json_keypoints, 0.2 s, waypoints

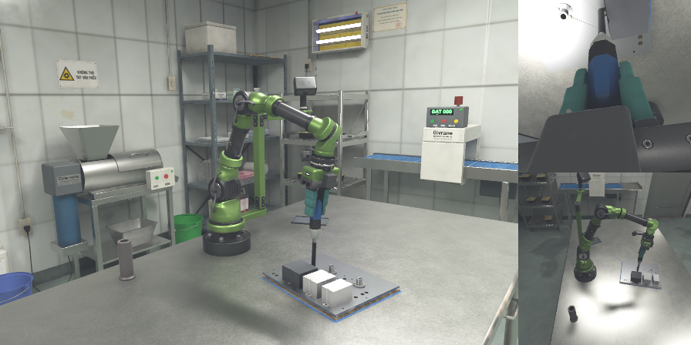R 386 -33 969, -15 -2 -99, -24 -97 6, 31. Camera 948 -901 1259, -65 74 -18, 75 66 -2
{"arm": {"points": [404.7, -30.6, 1087.3, 392.3, -8.3, 967.4, 380.1, -57.2, 970.1]}}

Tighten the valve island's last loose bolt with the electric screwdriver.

{"arm": {"points": [402.7, -30.4, 1087.3, 386.7, -22.8, 968.2, 381.8, -42.4, 969.3]}}
